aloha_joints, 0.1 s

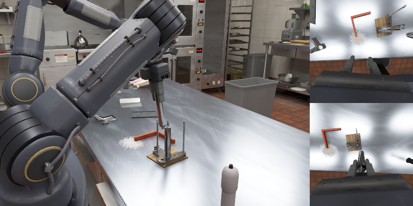R joints -20 58 44 72 -57 82 61, 477 114 270, 15 -3 -99, 16 -99 6, 24. L joints 7 15 -2 97 -21 66 -9, 434 329 275, 0 0 -100, -14 -99 0, 42. Torso joints 530. Base. Camera 68 -685 529, 42 86 -30, 90 -44 0
[0.123, 0.257, -0.040, 1.691, -0.363, 1.157, -0.159, 0.38, -0.353, 1.010, 0.766, 1.257, -0.990, 1.439, 1.059, 0.22, 0.530, 0.000, 0.000, 0.000]

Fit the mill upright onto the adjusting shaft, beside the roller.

[0.123, 0.256, -0.040, 1.692, -0.363, 1.157, -0.158, 0.38, -0.365, 1.051, 0.758, 1.152, -0.915, 1.490, 1.126, 0.00, 0.530, 0.000, 0.000, 0.000]
